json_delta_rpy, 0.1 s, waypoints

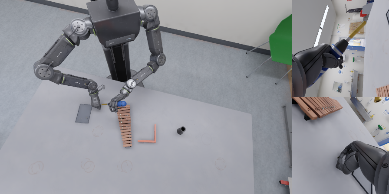R 354 -288 -3, 0 1 -100, 98 -21 0, 0, tips 15 35 89, 16 46 91, 6 37 55, -8 35 49, -18 34 45. L 505 -184 188, 81 -38 -44, 7 82 -57, 0, tips 14 -47 101, 18 -60 104, 4 -34 103, -10 -49 102, -23 -48 91. Base. Camera 851 -162 1137, -35 19 -92, 38 92 5

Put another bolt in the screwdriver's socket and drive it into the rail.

{"right": {"position": {"x": -0.1, "y": 0.0, "z": 2.0}, "rotation": {"roll": 5.5, "pitch": -1.1, "yaw": -0.1}, "thumb": {"thumb_x": 0.0, "thumb_y": 1.3, "thumb_z": -0.8}, "index": {"index_x": 0.2, "index_y": -1.6, "index_z": -0.5}, "middle": {"middle_x": -0.1, "middle_y": 0.0, "middle_z": 0.6}, "ring": {"ring_x": 0.0, "ring_y": 0.1, "ring_z": -0.2}, "little": {"little_x": 0.2, "little_y": 0.3, "little_z": 0.5}}, "left": {"position": {"x": -0.5, "y": -0.7, "z": -0.2}, "rotation": {"roll": 0.4, "pitch": -0.6, "yaw": 0.0}, "thumb": {"thumb_x": -1.6, "thumb_y": -12.5, "thumb_z": -6.3}, "index": {"index_x": 0.4, "index_y": 3.3, "index_z": 0.2}, "middle": {"middle_x": 0.0, "middle_y": 4.0, "middle_z": -2.2}, "little": {"little_x": 0.7, "little_y": 0.7, "little_z": -0.7}}, "base": {"forward": 0.0, "left": 0.1, "turn_left": 0.0}}
